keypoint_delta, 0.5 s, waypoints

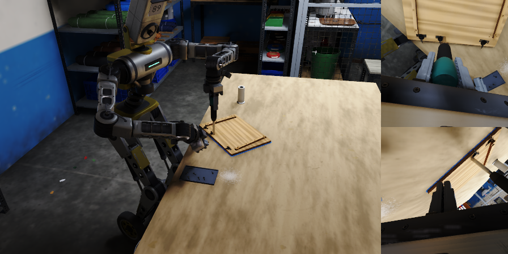R 36 809 1221, 44 67 59, -31 -50 81, 2. L 84 712 1394, 1 100 1, 33 0 -94, 36. Base. Camera 888, -2 51 86, 100 4 0

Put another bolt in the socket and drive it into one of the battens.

R510534522532420543521433531 L500505500497500509504500491 B500500500
